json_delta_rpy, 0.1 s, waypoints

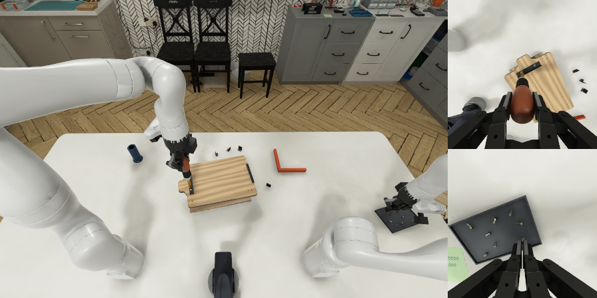R 237 -670 806, 0 0 -100, 8 100 0, 2. L 312 131 1031, 0 0 -100, 95 -31 0, 34. Camera -84 -1 1581, 63 -1 -77, -1 -100 0

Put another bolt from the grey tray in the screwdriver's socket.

{"right": {"position": {"x": 0.1, "y": 0.0, "z": 0.1}, "rotation": {"roll": 0.2, "pitch": 0.8, "yaw": -0.4}, "grip": 0.00}, "left": {"position": {"x": -4.5, "y": -1.3, "z": -1.1}, "rotation": {"roll": -0.2, "pitch": -0.3, "yaw": -0.7}, "grip": 0.00}}
